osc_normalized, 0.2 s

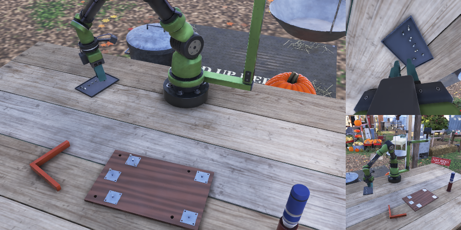R 65 -320 813, -12 11 -99, -67 -74 0, 21. Camera 966 331 1502, -72 -29 -64, -36 93 -1

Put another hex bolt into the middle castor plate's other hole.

[-0.187, -0.143, -0.014, 0.031, 0.032, 0.273, 0.56]
